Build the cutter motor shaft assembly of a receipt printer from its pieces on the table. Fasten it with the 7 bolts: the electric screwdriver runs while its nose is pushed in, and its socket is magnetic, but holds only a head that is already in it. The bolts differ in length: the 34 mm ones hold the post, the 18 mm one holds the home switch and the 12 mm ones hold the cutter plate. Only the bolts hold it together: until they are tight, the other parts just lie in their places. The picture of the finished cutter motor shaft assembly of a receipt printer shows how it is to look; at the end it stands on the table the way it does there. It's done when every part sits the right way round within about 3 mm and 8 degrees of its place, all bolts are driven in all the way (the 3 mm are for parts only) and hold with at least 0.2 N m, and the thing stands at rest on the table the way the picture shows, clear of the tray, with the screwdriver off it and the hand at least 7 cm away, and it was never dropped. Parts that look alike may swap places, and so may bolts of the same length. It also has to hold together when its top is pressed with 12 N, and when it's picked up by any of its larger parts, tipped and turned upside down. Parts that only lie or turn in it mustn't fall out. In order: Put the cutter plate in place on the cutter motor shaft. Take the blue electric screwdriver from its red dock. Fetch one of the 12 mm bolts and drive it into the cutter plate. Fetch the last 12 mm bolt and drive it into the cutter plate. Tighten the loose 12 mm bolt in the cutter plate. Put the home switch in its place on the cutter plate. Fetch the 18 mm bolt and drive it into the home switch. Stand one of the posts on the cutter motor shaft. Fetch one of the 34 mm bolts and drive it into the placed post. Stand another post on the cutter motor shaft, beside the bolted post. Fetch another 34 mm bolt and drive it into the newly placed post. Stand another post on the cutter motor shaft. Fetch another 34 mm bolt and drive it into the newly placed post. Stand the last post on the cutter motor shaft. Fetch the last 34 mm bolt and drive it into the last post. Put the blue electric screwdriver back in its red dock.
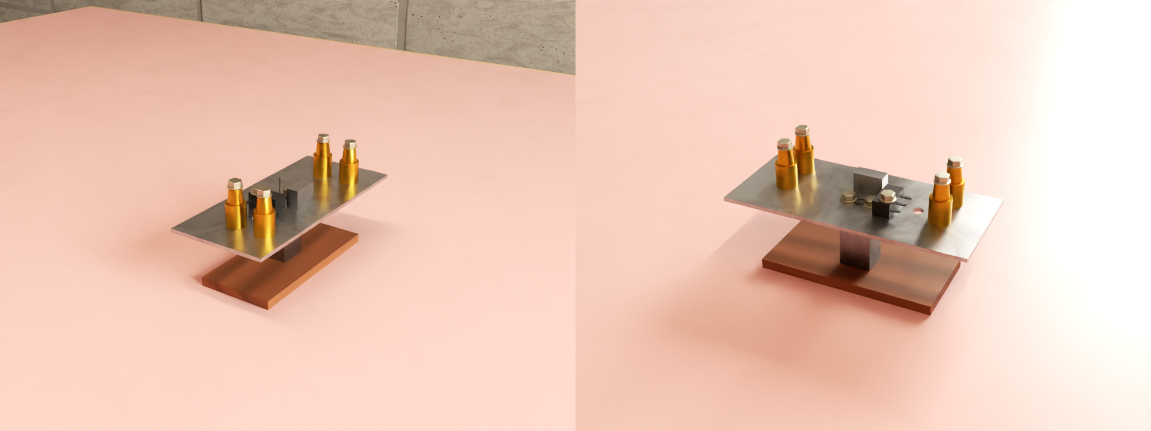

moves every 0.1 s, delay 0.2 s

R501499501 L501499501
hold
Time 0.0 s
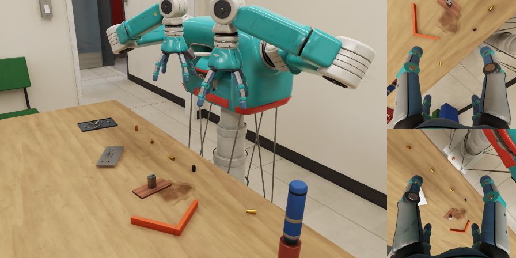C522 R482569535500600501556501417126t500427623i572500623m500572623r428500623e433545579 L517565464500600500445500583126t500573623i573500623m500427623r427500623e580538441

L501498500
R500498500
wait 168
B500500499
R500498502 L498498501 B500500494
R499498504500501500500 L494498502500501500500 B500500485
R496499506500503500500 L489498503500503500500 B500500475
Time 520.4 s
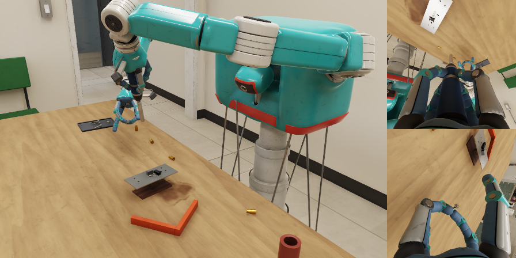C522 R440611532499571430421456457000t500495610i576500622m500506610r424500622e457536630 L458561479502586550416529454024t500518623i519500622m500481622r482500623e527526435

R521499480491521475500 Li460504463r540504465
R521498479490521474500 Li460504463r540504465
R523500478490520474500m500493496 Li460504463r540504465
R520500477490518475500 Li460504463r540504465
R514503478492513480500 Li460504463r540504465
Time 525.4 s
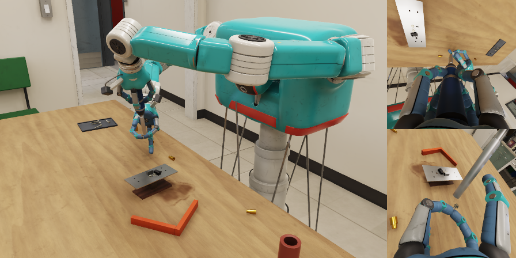C522 R457614508498549413403521513000t500495611i576500622m500505611r424500622e460574626 L459574485502586550400505495024t500518623i519500622m500481622r482500623e526535435

Li460504463r540504465
Li460504463r540504465
Li460504463r540504465
Li460504463r540504465
Li460504463r540504465
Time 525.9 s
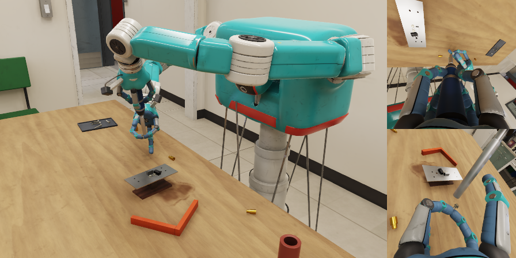C522 R457614508498549413403521513000t500495611i576500622m500505611r424500622e460574626 L459574485502586551400506494024t500518623i519500622m500481622r482500623e526535435

Li460504463r540504465
Li460504463r540505465
Li460504463r540505465
Li460504463r540505465
Rm500494496 Li460504463r540505465
Li460504463r540505465
Li460504463r540505465
Li460504463r540505465
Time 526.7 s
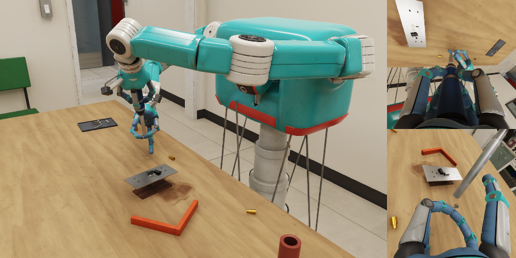C522 R457614508498549413403521513000t500495611i576500622m500505611r424500622e460574626 L459574485502586551400506494024t500518623i519500622m500481622r482500623e526535435

Li460504463r540505465
Li460504463r540505465
Li460504463r540505465
Li460504463r540505465
Li460504463r540505465
Li460504463r540505465
Li460504463r540505465
Li460504463r540505465
Li460504463r540505465
Li460504463r540505465
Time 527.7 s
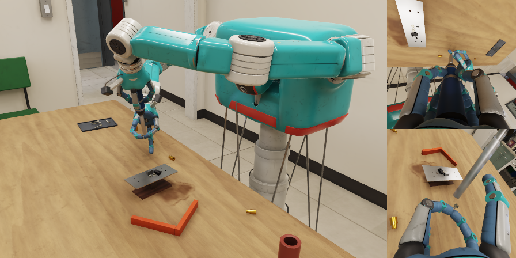C522 R457614508498549413403521513000t500495611i576500622m500505611r424500622e460574626 L459574485502586551400506494024t500518623i519500622m500481622r482500623e526535435

Li460504463r540505465
Li460504463r540505465
Li460504463r540505465
Li460504463r540505465
Li460504463r540505465
Li460504463r540505465
Li460504463r540505465
Li460504463r540505465
Li460504463r540505465
Li460504463m500538466r540505465
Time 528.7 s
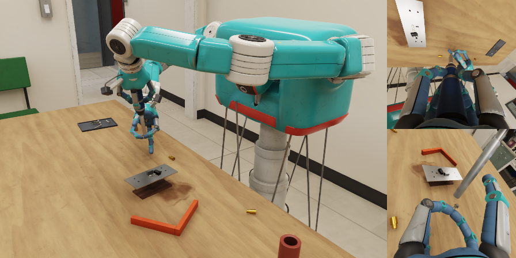C522 R457614508498549413403521513000t500495611i576500622m500505611r424500622e460574626 L459574485502586551400506494024t500518623i519500622m500481622r482500623e526535435

Li460505463r540505465
Li460505463r540505465
Li460505463r540505465
Li460505463r540505465
L499497501i460505463r540505465
L497497502i460505463r540505465
L496497503i460505463r540505465
L497499504i460505463r540505465
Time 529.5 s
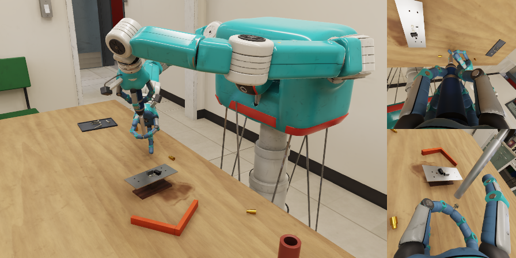C522 R457614508498549413403521513000t500495611i576500622m500505611r424500622e460574626 L458574485502586551400505494024t500518623i519500622m500481622r482500623e526535435

L498500503i460505463r540505465
L499500502i460505463r540505465
L501500502i460505463r540505465
L501500502i460505463r540505465
L501499501i460505463r540505465
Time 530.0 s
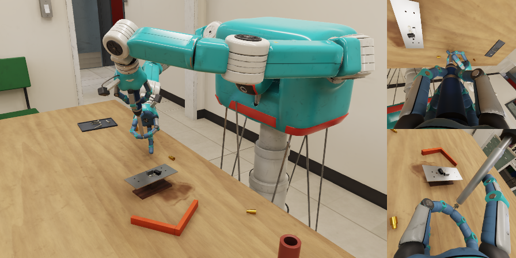C522 R457614508498549413403521513000t500495611i576500622m500505611r424500622e460574626 L456575487502586551400506494024t500518623i519500622m500481622r482500623e524536438

L501499501i460505463r540505465
Li460505463r540505465
L501498501i460505463r540505465
Li460505463r540505465
L500498501i460505463r540505465
L500498501i460505463r540505465
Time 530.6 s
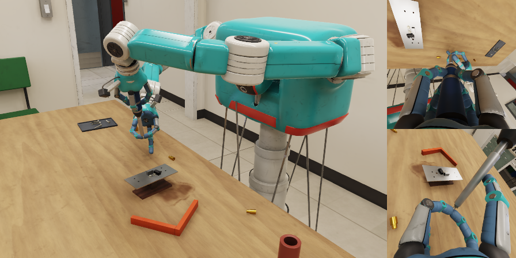C522 R457614508498549413403521513000t500495611i576500622m500505611r424500622e460574626 L456576487502586551400506494024t500518623i519500622m500481622r482500623e524536438

L500497501i460505463r540505465
L500497501i460505463r540505465
L500497501i460505463r540505465
L500498501500497498500i460505463r540505465
L500498501500493496500i460505463r540505465
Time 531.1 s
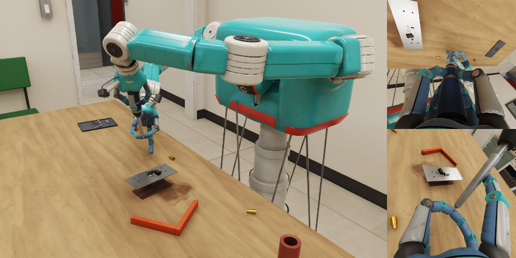C522 R457614508498549413403521513000t500495611i576500622m500505611r424500622e460574626 L456576487502586550400506494024t500518623i519500622m500481622r482500623e524536439

L500498501500492496500i460505463r540505465
L501498500500492496500i460505463r540505465
L501498500500492496500i460505463r540505465
L501498501500492496500i460505463r540505465
L501498501500492496500i460505463r540505465
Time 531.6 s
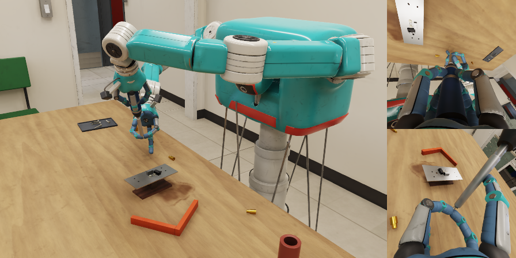C522 R457614508498549413403521513000t500495611i576500622m500505611r424500622e460574626 L456577488502586551402513482024t500518623i519500622m500481622r482500623e524536440

L501498501500492496500i460505463r540505465
L502498501500492496500i460505463r540505465
L502498501500492496500i460505463r540505465
L502498501500495497500i460505463r540505465
Rt500503496i502500499m500497498r498500499 L502498501500498499500i460505463r540505465
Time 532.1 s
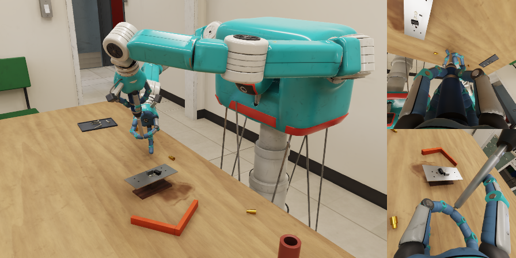C522 R457614508499549413403521513000t500495611i576500622m500506611r424500622e460574626 L456577488502586551408521468024t500518623i519500622m500481622r482500623e524536439

Ri505500498r495500498 L502498501t500470480i460505463r540505465
Ri506500497r494500497 Li460505463r540505465
Rt500504497i506500497r494500497 L502498500t500470479i460505463r540505465
L503498500i460505463r540505465
Ri502500499m500496498r499500499 Li460505463r540505465
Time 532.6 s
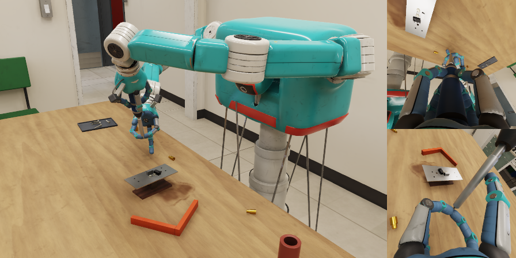C522 R457614508498549413403521513000t500494610i580500620m500506611r420500620e460574626 L456577488502586551409522465024t500518623i519500622m500481622r482500623e524536438

Ri499500501m500495497r501500500 Lt500470480i460505463r540505465
Ri500500501m500496498r501500500 Li460505463r540505465
Ri501500500r499500499 Li460505463r540505465
Ri501500499r498500499 Li460505463r540505465
Ri505500496 Lt500470479i460505463r540505465
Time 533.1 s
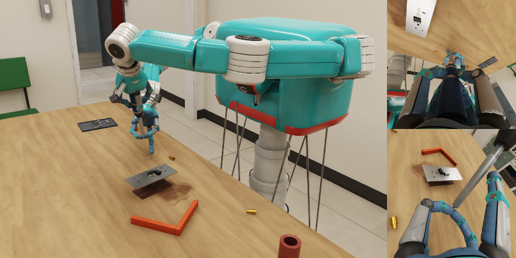C522 R457614508498549413403521513000t500495610i583500619m500506611r419500619e460574626 L457577488501586551409522465024t500518623i519500622m500481622r482500623e525536437

Li460505463r540505465
Ri506500496r501500501 Li460505463r540505465
Rt500503497m500497498r502500501 Li460505463r540505465
Rt500503498i504500497r501500501 L501497501i460505463r540505465
Rt500502498i504500497m500498499r499500500 Li460505463r540505465
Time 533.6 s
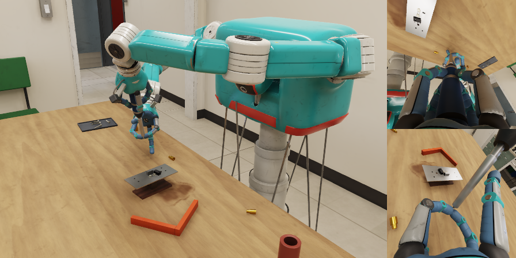C522 R457614508498549413403521513000t500495611i584500618m500506611r417500618e460574626 L457577488501586551409522465024t500518623i519500622m500481622r482500623e525536437

Ri504500497r498500499 Li460505463r540505465
Ri505500497r498500498 Li460505463r540505465
Rr498500498 L501497500i460505463r540505465
Ri504500497r497500498 L501495499i460505463r540505465
L501493498i460505463r540505465
Rr498500499 L501489496i460505463r540505465
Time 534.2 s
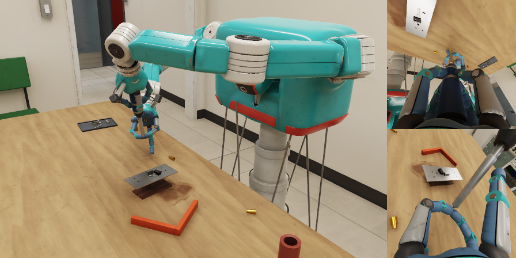C522 R457614508498549413403521513000t500494611i589500615m500506611r416500617e460574626 L457577488502586551409522465024t500518623i519500622m500481622r482500623e525536438

Rr499500499 L501487495i460505463r540505465
Ri501500499m500499499 L500487494i460505463r540505465
Rt500501500m500498498r499500499 L500489496i460505463r540505465
L501493499i460505463r540506465
Ri499500501m500498499 Li460505463r540506465
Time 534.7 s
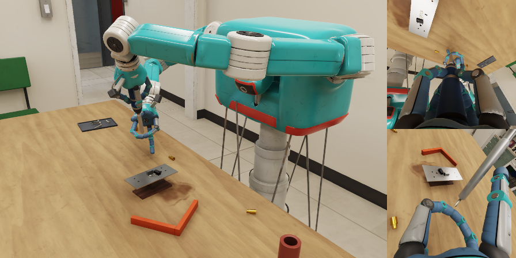C522 R457614508498549413403521513000t500496609i590500614m500505611r413500615e460574626 L457573485501586551409522465024t500518623i519500622m500481622r482500623e525534437

Ri498500501 Li460505463r540506465
Ri498500501 L501497500i460505463r540506465
Ri500500499 Li460505463r540506465
Ri499500500 Li460505463r540506465
Li460505463r540506465
Ri499500501 Li460505463r540506465
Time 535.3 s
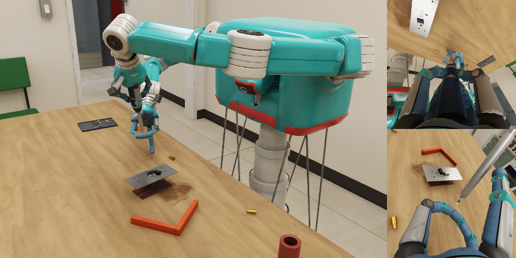C522 R457614508498549413403521513000t500496610i589500614m500505610r413500615e460574626 L457572485502586551409522465024t500518623i519500622m500481622r482500623e525533437

Li460505463r540506465
Li460505463r540506465
Li460505463r540506465
Li460505463r540506465
Li460505463r540506465
Li460505463r540506465
Li460505463r540506465
Li460505463m500538467r540506465
Li460505463r540506465
Li460505463r540506465
Li460505463r540506465
Li460505463r540506465
Li460505463r540506465
Li460505463r540506465
Li460505463r540506465
Li460505463r540506465
Li460505463r540506465
Li460505463r540506465
Li460505463r540506465
Li460505463r540506465
Li460505463r540506465
Li460505463r540506465
Li460505463r540506465
Li460505463r540506465
Li460505463r540506465
Li460505463r540506465
Li460506463r540506465
Li460506463r540506465
Li460506463r540506465
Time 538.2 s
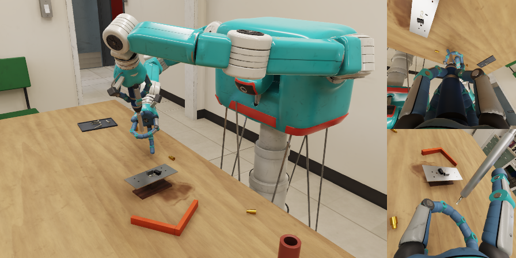C522 R457614508498549413403521513000t500496610i588500615m500505610r413500615e460574626 L457572485502586551409522465024t500518623i519500622m500481622r482500623e525533437

Li460506463r540506465
Li460506463r540506465
Li460506463r540506465
Li460506463r540506465
Li460506463r540506465
Li460506463r540506465
Li460506463r540506465
Li460506463r540506465
Lt500470480i460506463r540506465
Li460506463r540506465
Rt500505497m500492494r499500500 L502498500499500500500i460506463r540506465
Rt500511491i499500501m500483485r501500501 L503498499498499500500i460506463r540506465
Rt500516484i496500503m500476474r503500502 L506498497495499500500i460506463r540506465
Rt500517482i494500504m500475470r506500504 L509499495492498499500i460506463r540506465
Rt500517483m500475472r506500503 L511500494490498499500i460506463r540506465
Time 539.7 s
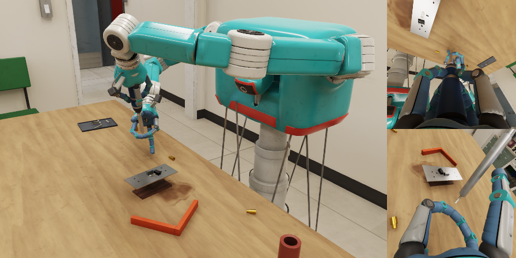C522 R457614508498549413403521513000t500496610i588500615m500505610r412500615e460574626 L457572485501587549409522464024t500518623i519500622m500481622r482500623e525533437

Ri495500503r506500503 L512500493490497499500i460506463r540506465
R499498497503500500500t500514487i498500501m500478477r503500502 L512500492489497499500i460506463r540506465
R495499491508499499500t500497503i504500497m500496498r495500497 L513500492489497500500t500470479i460506463r540506465
R491498482515497498500t500469513i511500492m500530512r488500492 L513500492489497500500i460506463r540506465
R488497472524496497500t500455513i513500491m500545512r487500491 L513501492489497499500i460506463m499537467r540506465
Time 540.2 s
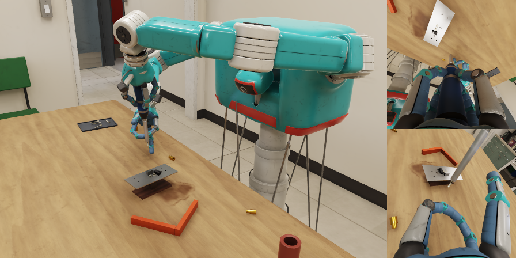C522 R457614508499551414403520514000t500497610i581500619m500504610r419500619e460574625 L462574481501594533411516456024t500518623i519500622m500481622r482500623e528528433

R488496464531494496500t500464510m500544511r489500492 L513501492489497499500i460506463r540506465
R490497461534493495500t500478501i506500495m500528503 L512501493489497500500i460506463r540506465
R495497461533493495500i503500497 L511501494490497500500i460506463r540506465
R502497462531493495500 L510500495492498500500i460506463r540506465
R505499465529493495500t500498500r499500499 L508500496493499500500i460506463r540506465
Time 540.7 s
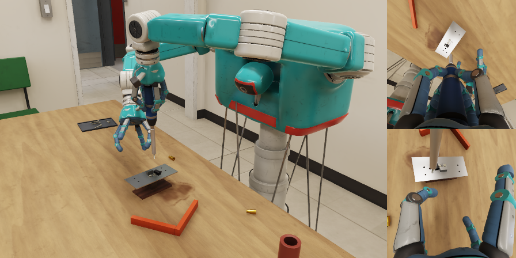C522 R451615492510584446403520514076t500456623i594500610m500545624r405500610e445562593 L469576476500599513414506449024t500518623i519500622m500481622r482500623e530522431

R506506470525495495500t500498500 L506501498495499500500i460506463r540506465
R505513478519497496500 L504501500i460506463r540506465
R503514489510498498500t500499500 L502499500499500500500i460506463r540506465
R501510497 Li460506463r540506465
R499505501 Li460506463m499537468r540506465
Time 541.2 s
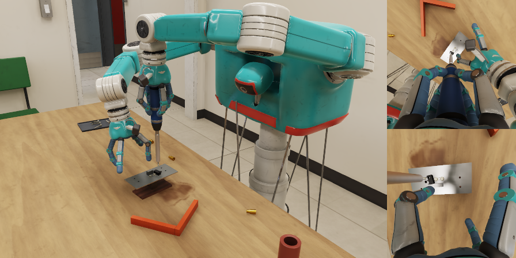C522 R453618476523597494404523514085t500451623i596500608m500550623r404500608e452557551 L472578473500600502416501446024t500518623i519500622m500481622r482500623e531520430

Li460506463m499537468r541506465
Li460506463m499537468r541506465
Li460506463m499537468r541506465
Li460506463m499537468r541506465
Li460506463m499537468r541506465
L501498501i460506463m499537468r541506465
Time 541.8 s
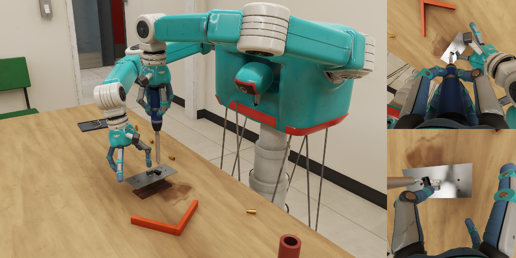C522 R453621475523597496404523514086t500451623i596500608m500550623r404500608e454558548 L472578473500600501416501446024t500518623i519500622m500481622r482500623e531520430

Li460506463m499537468r541506465
Li460506463m499537468r541506465
Li460506463m499537468r541506465
Li460506463m499537468r541506465
Li460506463m499537468r541506465
Li460506463m499537468r541506465
Li460506463m499537468r541506465
Li460506463m499537468r541506465
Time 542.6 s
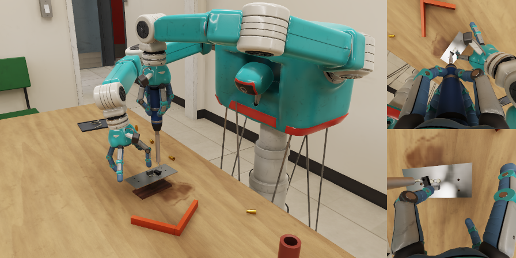C522 R453621475523597496404523514086t500451623i596500608m500550623r404500608e454558548 L472578473500600501416501446024t500518623i519500622m500481622r482500623e531520430

Li460506463m499537468r541506465
Li460506463m499537468r541506465
Li460506463m499537468r541506465
Li460506463m499537468r541506465
Li460506463m499537468r541506465
Li460506463m499537468r541506465
Li460506463m499537468r541506465
Li460506463m499537468r541506465
Li460506463m499537468r541506465
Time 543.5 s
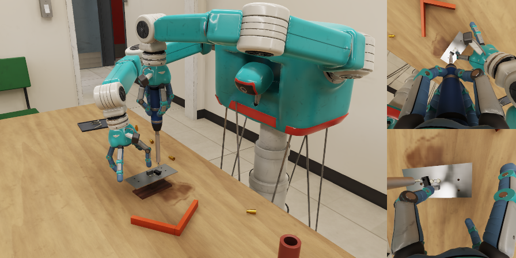C522 R453621475523597496404523514086t500451623i596500608m500550623r404500608e454558548 L472578473500600501416501446024t500518623i519500622m500481622r482500623e531520430

Li460506463m499537468r541506465
Li460506463m499537468r541506464
Li460506463m499537468r541506464
Li460506463m499537468r541506464
Li460506463m499537468r541506464
Li460506463m499537468r541506464
Li460506463m499537468r541506464
Li460506463m499537468r541506464
Li460506463m499537468r541506464
